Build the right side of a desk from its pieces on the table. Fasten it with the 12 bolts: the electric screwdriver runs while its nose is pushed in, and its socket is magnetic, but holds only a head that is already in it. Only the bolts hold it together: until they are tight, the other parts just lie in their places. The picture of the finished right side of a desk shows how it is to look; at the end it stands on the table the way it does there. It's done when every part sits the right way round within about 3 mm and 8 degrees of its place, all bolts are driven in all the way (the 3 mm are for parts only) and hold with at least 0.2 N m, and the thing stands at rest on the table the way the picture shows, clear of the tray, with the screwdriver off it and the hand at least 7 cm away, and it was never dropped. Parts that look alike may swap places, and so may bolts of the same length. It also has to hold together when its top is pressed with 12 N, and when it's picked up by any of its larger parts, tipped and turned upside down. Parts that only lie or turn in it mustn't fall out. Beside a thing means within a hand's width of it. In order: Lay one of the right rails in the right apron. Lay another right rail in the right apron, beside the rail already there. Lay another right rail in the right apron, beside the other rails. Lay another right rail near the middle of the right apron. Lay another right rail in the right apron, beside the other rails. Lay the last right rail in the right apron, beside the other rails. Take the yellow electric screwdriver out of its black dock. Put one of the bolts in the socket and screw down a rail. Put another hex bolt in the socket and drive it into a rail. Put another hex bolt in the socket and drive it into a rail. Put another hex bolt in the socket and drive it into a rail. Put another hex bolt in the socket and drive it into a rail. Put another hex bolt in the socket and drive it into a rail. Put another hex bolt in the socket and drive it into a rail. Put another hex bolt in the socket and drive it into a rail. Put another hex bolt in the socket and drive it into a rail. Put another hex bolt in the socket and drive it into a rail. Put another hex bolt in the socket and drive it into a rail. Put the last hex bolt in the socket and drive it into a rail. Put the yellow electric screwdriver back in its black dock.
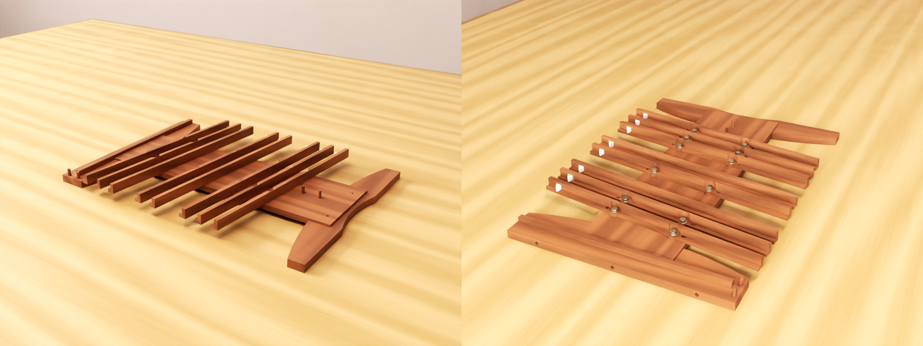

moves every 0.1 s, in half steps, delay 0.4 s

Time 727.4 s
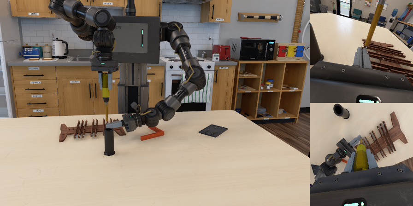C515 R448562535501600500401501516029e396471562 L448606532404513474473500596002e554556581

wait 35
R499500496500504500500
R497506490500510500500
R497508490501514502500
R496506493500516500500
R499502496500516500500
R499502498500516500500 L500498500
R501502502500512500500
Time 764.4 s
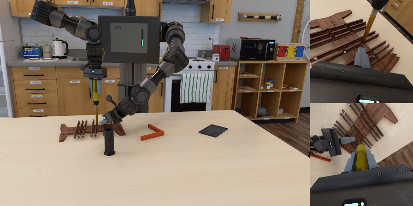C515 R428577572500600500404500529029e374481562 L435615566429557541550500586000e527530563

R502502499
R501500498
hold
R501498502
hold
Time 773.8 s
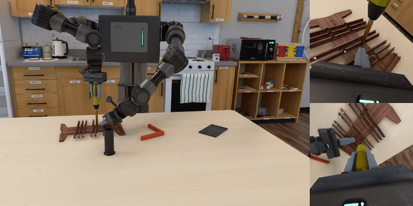C515 R427582572500600499404501529029e374485561 L435616566429557541550501586000e526531563

hold
hold
R500506500
hold
hold
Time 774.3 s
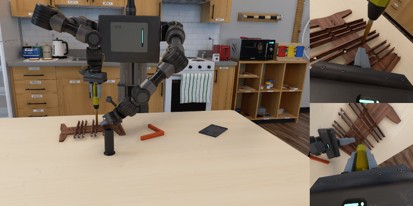C515 R427582572500600500404500529029e374485561 L435616566429557541550501586000e526531563

hold
R500508500
hold
R499506498
hold
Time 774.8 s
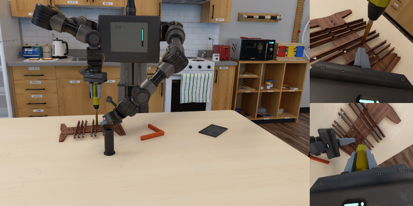C515 R428582572500600500404500529029e375485561 L435616566429557541550501586000e526531563

hold
hold
hold
hold
hold
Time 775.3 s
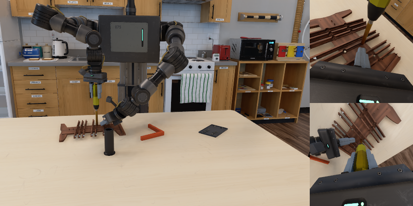C515 R428582572500600500404500529029e374485561 L435616566429557541550501586000e526531563

hold
hold
hold
hold
hold
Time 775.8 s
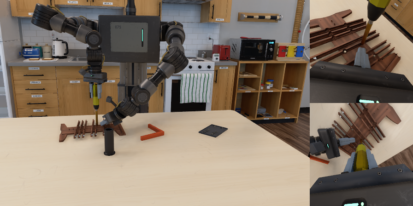C515 R428582572500600500404500529029e374485561 L435616566429557541550501586000e526531563

hold
hold
hold
hold
hold
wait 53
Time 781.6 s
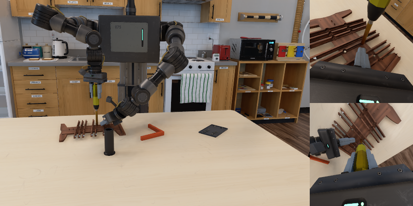C515 R428582572500600500404500529029e374485561 L435616566429557541550501586000e526531563

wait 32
R500504500
R500500500
R500494500
R500488500
R501480502
R501472502
R500476500 L502504499
L502498499
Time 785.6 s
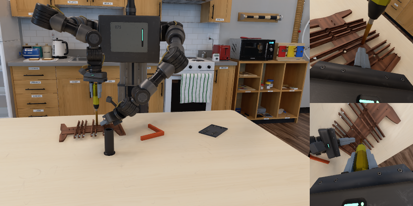C515 R427581572500600500404500529029e374484561 L435616566429557541550500586000e526531563

R500496500 L504486501501498496514
L516470500504494493509
L534460501511488487500
L556462501517480477500
L577466500523472469500e573456495
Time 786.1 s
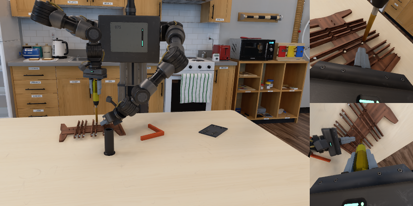C515 R427577572500600500404500529029e374481562 L435615566429558541550500587001e527529563

L593470498527464464500
L601476499529460463500
L601478497529460461500
L601482497529458461500
L601484497527456464500
